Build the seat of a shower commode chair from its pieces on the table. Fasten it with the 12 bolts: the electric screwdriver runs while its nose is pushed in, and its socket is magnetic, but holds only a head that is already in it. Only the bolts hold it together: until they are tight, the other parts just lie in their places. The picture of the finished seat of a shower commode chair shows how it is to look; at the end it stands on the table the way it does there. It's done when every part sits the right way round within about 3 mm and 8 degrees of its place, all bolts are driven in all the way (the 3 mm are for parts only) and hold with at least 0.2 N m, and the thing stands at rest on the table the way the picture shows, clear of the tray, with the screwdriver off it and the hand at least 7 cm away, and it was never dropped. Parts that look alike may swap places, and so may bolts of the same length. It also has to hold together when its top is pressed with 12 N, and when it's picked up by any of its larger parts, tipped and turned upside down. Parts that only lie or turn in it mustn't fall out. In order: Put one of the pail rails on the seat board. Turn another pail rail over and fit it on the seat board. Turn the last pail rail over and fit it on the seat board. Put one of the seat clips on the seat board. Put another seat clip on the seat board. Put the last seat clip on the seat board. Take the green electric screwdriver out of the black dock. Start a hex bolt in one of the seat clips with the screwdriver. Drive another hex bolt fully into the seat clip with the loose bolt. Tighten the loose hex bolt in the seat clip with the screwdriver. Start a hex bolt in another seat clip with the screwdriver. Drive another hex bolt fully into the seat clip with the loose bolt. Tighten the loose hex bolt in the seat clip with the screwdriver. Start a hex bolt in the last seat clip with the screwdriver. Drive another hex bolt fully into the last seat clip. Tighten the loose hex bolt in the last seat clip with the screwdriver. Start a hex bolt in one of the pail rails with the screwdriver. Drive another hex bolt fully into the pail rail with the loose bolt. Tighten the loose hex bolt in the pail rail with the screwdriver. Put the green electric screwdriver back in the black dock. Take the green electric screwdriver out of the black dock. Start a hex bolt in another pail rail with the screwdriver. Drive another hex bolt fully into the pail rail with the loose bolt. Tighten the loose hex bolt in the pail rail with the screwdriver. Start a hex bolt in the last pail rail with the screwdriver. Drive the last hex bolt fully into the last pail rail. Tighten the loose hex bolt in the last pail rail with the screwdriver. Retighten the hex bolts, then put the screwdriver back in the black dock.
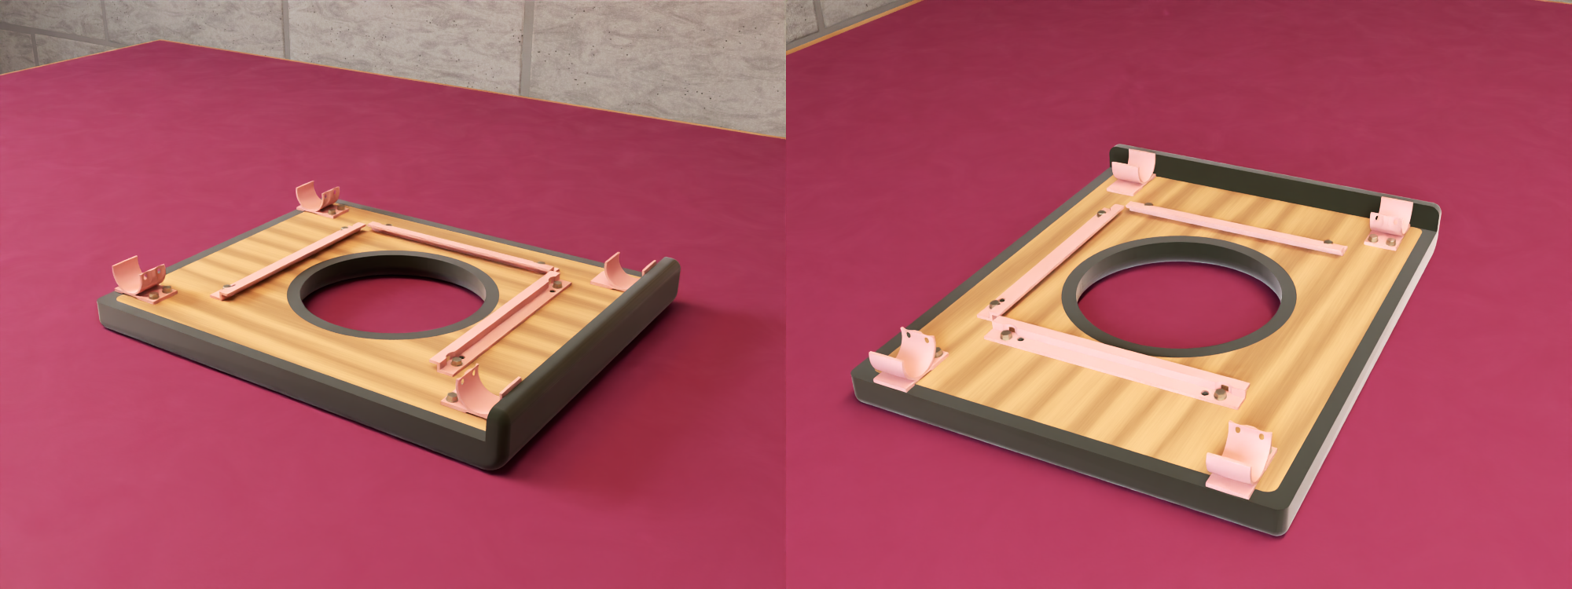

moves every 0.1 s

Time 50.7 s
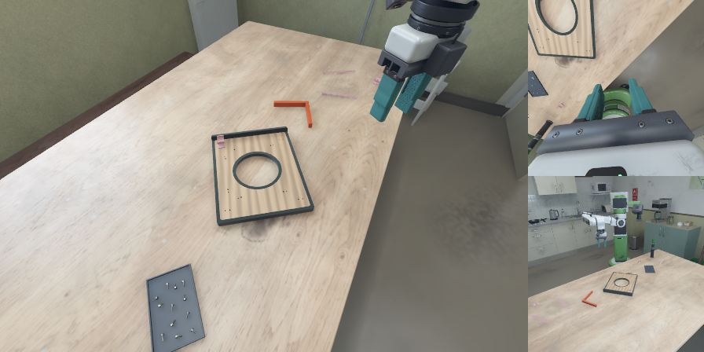C553 R553565329500600499592500540045e624509284 E475552

R445499485500505500500
R444500484500505500500
R441500483500505501500
R441500479500505501500
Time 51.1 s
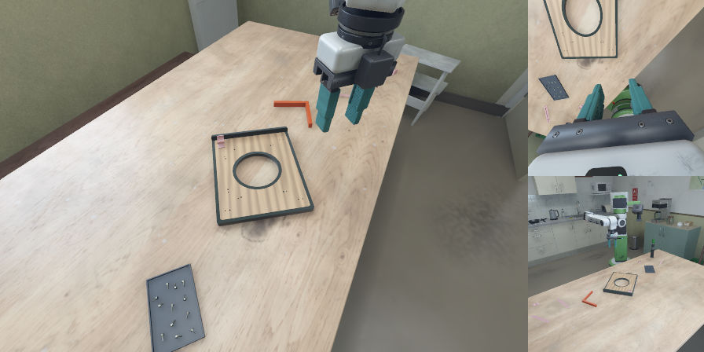C553 R529565322500600499595500533045e609506295 E475552

R443500473500505500500
R446500468500505500500
R449499465500505501500e457496519
R451500464500505501500
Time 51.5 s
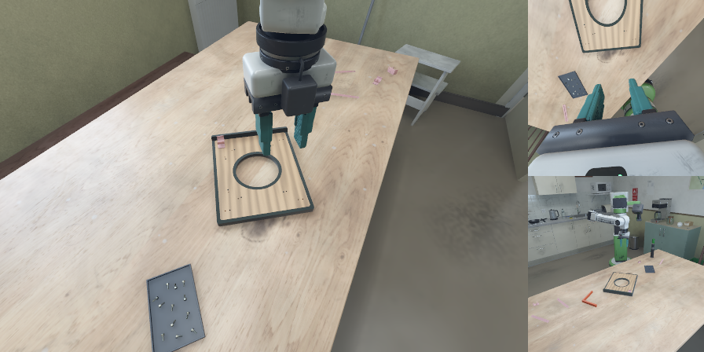C552 R505560313500600500597500526045e589498309 E475552

R451501464500505500500
R452501464499505500500
R453498464499505501500
R455498464500505501500
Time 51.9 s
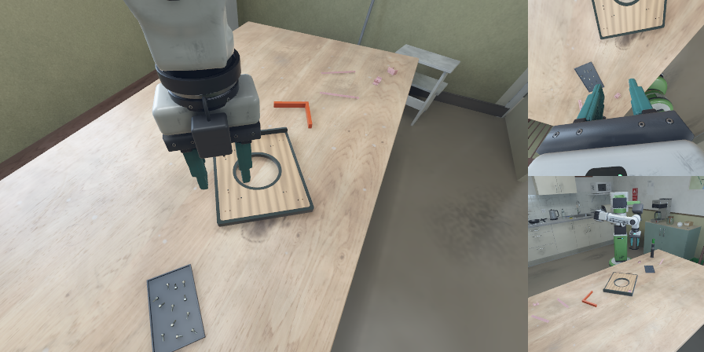C553 R485566294500600499598500518045e568501310 E475552

R454499462500505500500
R455500458500505500500
R457500453500505500500e441509497
R461499450500505501500e444513495
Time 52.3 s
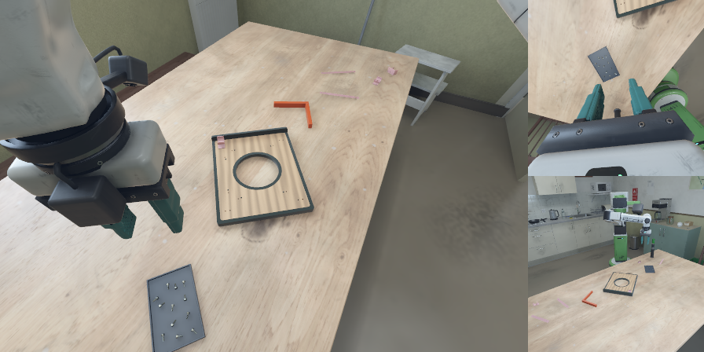C552 R466561279501600499599499511045e543495314 E475552

R466499448500505501500
R470499448500505500500
R472501449500505500500
R472505449500505500500
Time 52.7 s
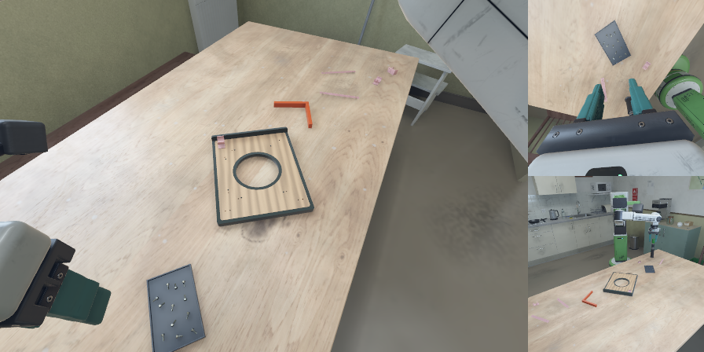C552 R453561258501600500600499503045e521495307 E475552

R471509449500505501500
R470517450500504501500
R470525451499504500500
R472531453499505500500
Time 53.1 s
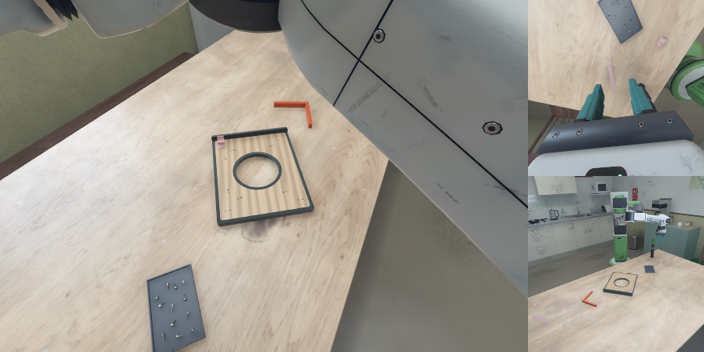C552 R440570236501600499600499496045e500498296 E475552

R474534457500504501500
R480535466500503501500
R487535478
R494534490500501501500
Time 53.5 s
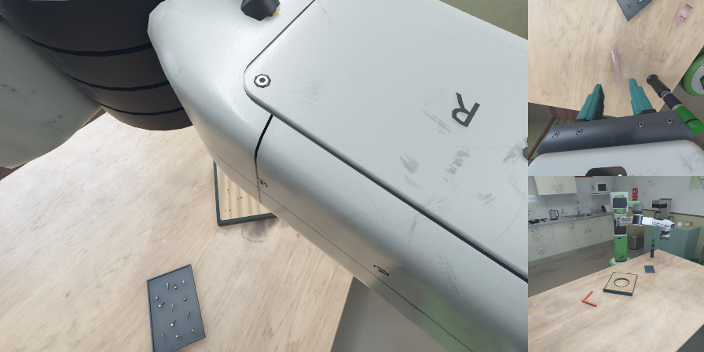C552 R433585224501600500600499493045e486507285 E475552

R498534496
R500535500
R500535500
R500534501500500500500
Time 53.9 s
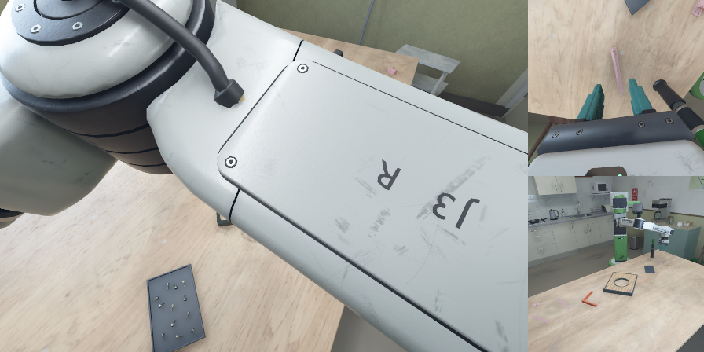C552 R432600223500600500600500492045e483515283 E475552

R500534500
R500532500
R500530500
R501523500
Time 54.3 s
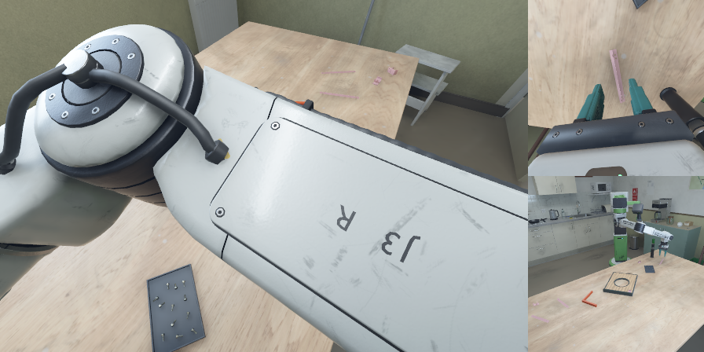C552 R432613223500600500600500492045e481523282 E475552

R501516500
R500507501
R500502500
hold
hold
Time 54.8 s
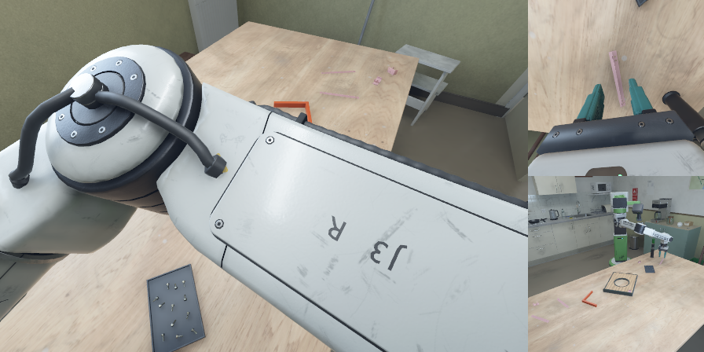C552 R433616224500600500600500492045e481526282 E475552

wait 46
R500501500500500500497
R500504498
R500508496
R499515492
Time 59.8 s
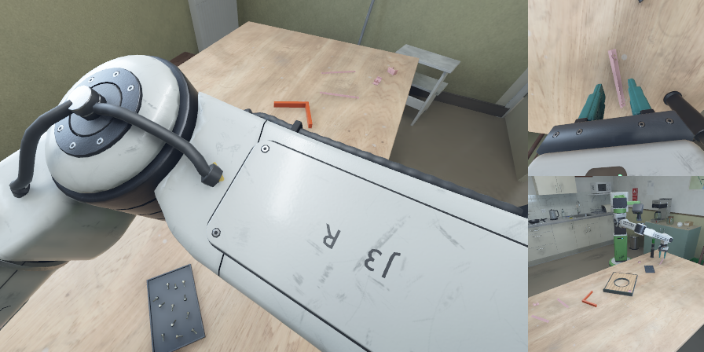C552 R432619222500600500600500492042e481527281 E475552

R498521490500500500497
R498523489
R498522490500500500497
R497517492
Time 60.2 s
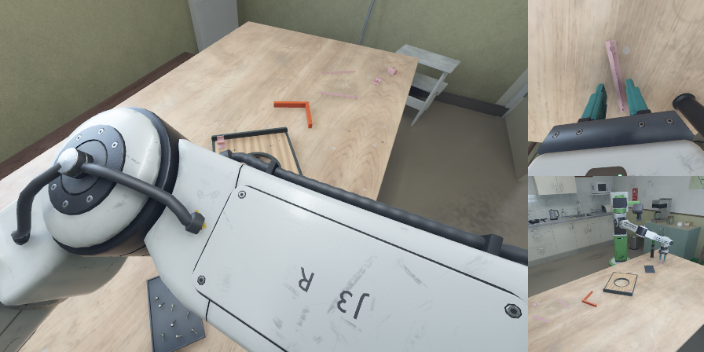C552 R431628218501600500600499492036e478534276 E475552

R499513495500500500497
R500510498
R501508499500500500497
R500505499
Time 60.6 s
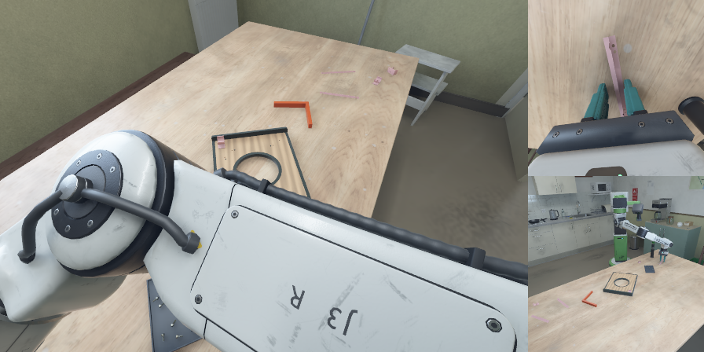C552 R431632217501600500600499492030e477537274 E475552

R500502500500500501497
R500501500
R500500500500500500497
hold
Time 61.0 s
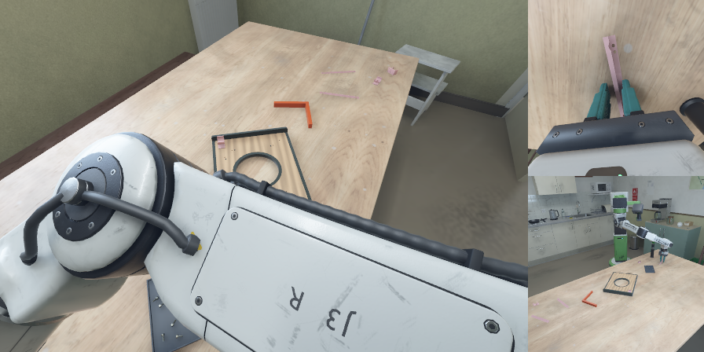C552 R431633217500600500600500492024e477537274 E475552

R500499500500500500497
hold
R500500500500500500497
hold
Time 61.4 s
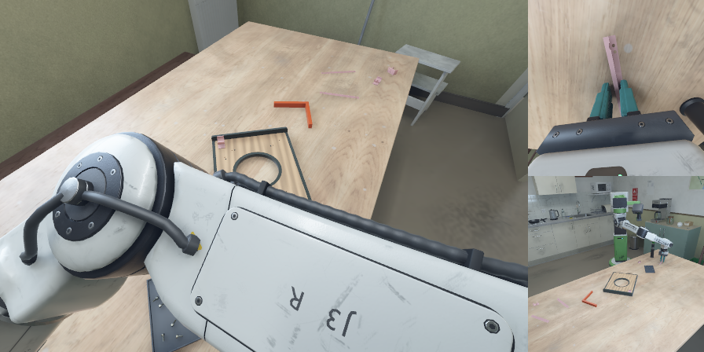C552 R431633217500600500600500492018e477537274 E475552

R500500500500500500497
hold
R500499500500500500497
hold
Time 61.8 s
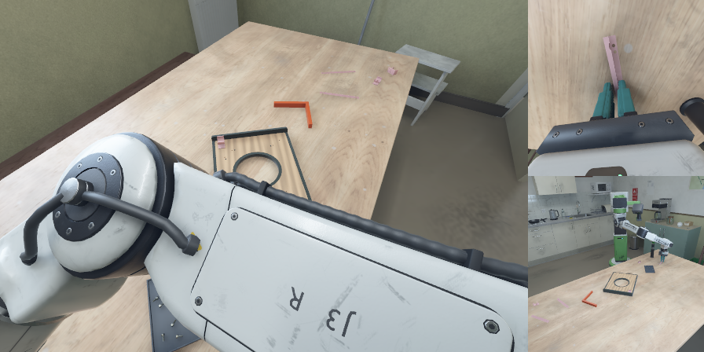C552 R431633217500600500600500492012e477537274 E475552

R501499500500500500497
hold
R500500500500500500497
hold
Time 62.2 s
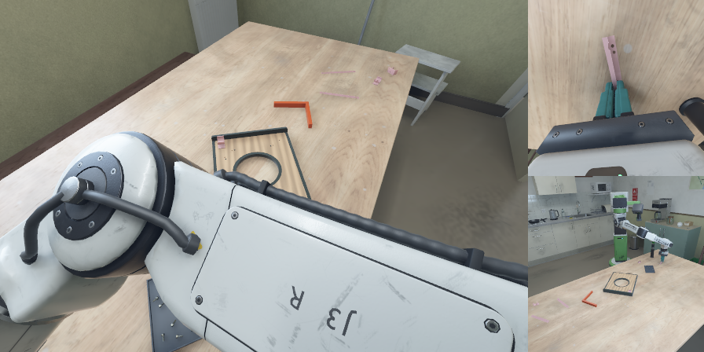C552 R431633217501600500600499492006e477537274 E475552

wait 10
R500499500
R500495500
R500489500
R500481500
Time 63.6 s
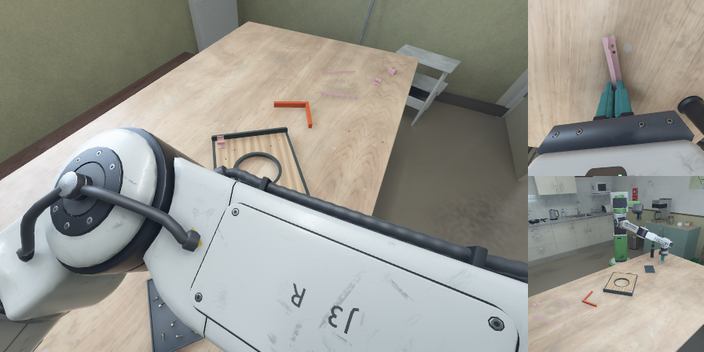C552 R431631217500600500600500492006e477536275 E475552

R500474501
R501470503500499500500
R502470507500495500500
R505475517500488500500
